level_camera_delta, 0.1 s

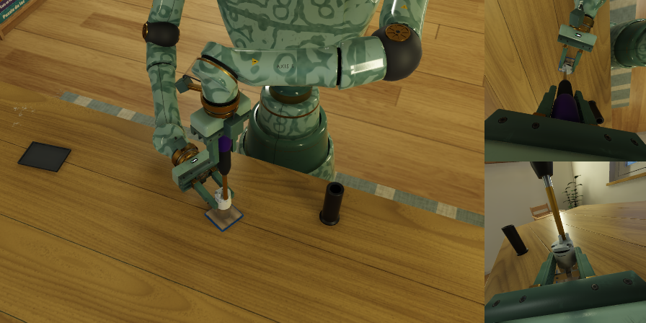R -60 925 673, 62 14 -77, -78 0 -63, 35. L -49 744 657, -1 100 0, 74 1 68, 35. Base. Camera 989, -1 76 65, 100 1 0

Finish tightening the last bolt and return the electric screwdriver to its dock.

R498500499500501500498 L500505499501500500490
